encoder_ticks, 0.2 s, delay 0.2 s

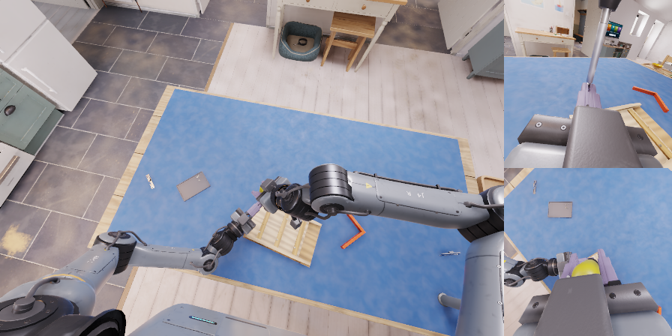R joints 78 32 -96 126 -56 -31 115, 375 16 332, 27 45 -85, 84 -54 -1, 36. L joints 13 29 -96 86 59 3 34, 362 10 158, 84 -53 -8, -54 -84 0, 2. Torso joints 746. Base. Camera 215 12 933, 35 8 -93, 21 -98 0
2935,2411,958,3486,1409,1692,3354,36,2201,2374,953,3029,2721,2081,2439,2,746,0,0,2048

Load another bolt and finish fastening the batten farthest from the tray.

2933,2411,956,3485,1410,1692,3352,0,2204,2383,953,3051,2722,2078,2429,0,745,0,0,2048
